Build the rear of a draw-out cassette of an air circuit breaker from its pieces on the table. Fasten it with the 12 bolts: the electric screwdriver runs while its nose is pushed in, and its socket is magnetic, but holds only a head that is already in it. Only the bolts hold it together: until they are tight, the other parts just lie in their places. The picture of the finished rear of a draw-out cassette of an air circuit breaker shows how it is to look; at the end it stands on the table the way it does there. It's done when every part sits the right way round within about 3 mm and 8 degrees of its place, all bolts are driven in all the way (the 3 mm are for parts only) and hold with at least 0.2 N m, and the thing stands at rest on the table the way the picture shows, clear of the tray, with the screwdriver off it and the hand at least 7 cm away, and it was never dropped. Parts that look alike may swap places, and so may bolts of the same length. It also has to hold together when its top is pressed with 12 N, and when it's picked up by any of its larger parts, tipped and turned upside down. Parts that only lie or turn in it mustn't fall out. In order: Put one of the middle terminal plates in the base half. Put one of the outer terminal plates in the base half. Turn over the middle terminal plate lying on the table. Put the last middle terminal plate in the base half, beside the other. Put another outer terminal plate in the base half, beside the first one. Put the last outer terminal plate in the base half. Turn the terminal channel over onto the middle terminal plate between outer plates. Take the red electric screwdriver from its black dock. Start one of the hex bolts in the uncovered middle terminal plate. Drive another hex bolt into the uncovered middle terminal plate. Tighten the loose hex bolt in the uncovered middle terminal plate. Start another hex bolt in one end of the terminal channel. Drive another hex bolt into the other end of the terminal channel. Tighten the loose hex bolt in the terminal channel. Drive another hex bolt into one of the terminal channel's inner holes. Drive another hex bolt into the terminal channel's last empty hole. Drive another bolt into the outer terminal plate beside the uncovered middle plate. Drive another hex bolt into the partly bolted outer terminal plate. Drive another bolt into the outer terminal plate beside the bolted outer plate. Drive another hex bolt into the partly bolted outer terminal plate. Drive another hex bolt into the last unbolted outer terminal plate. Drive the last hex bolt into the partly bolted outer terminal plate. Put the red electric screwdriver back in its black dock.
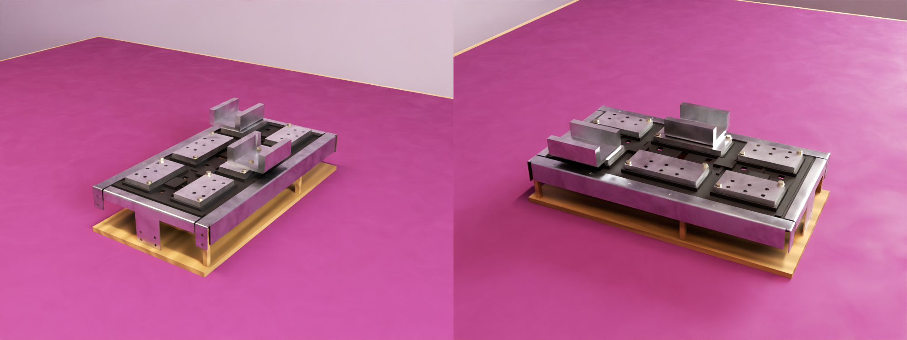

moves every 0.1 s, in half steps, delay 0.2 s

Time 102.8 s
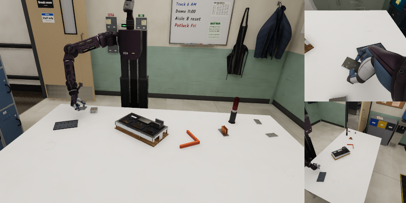C524 R379653542563578501471524407019t515518591i515561592m506538553r492536547l482535542e348563606

R585478449508504490500
R587482453506504492500
R592484454507504494500
R591484458505506495500
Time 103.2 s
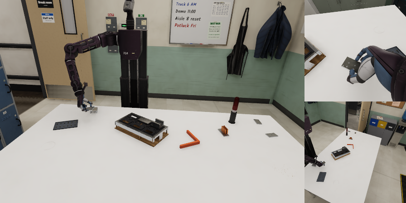C524 R396649531569572503471532410019t515518591i515561592m506538553r492536547l482535542e353561593

R588482463503506497500
R587482467502506500500
R592482470501508504500e542506459
R596486473500510508500i501484492
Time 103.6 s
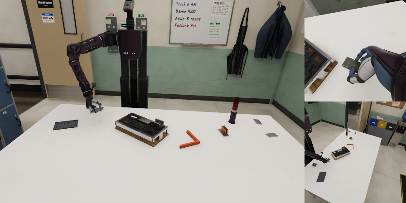C524 R414646523572570503469536412019t515518591i515561592m506538553r492536547l482535542e362560582

R602492478498510511500
R604498486495510515500t500515494
R601504494494512520500i503485493
R600506505491514525500e573548477
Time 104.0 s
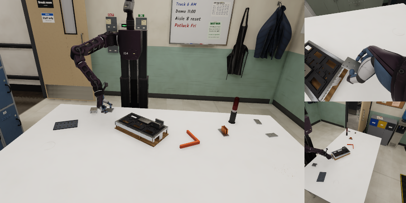C524 R433644517568574498461534414019t516518591i514561591m506538553r492536547l482535542e372562573

R598510514488516528500
R593512521487516530500e593544476
R584514523486516528500
R571514520488514526500
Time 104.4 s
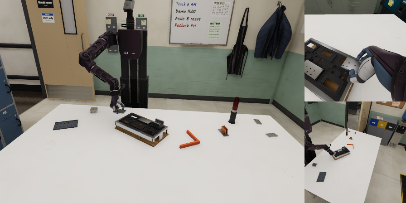C524 R453646518553584488448521417019t515518591i514561592m506538553r492536547l482535542e386570568

R560516521489512523500e581544503
R549514517491508521500
R539514516492506516500
R527516510494504510500
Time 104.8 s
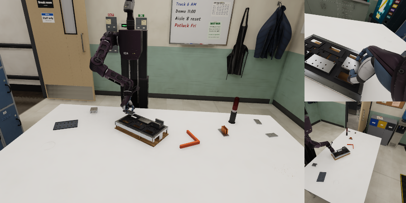C524 R466649522536590477439504421019t515518591i514561592m506538553r492536547l482535542e405578566

R516520506497504505500
R507520504499502502500
R501518504
hold
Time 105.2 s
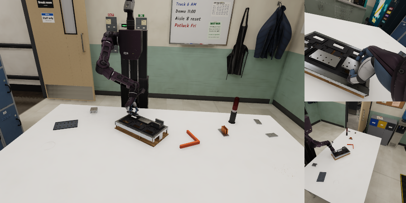C524 R470653523530592473436498423019t515518591i514561592m506538553r492536547l482535542e414583567

hold
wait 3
Rt500515494
hold
hold
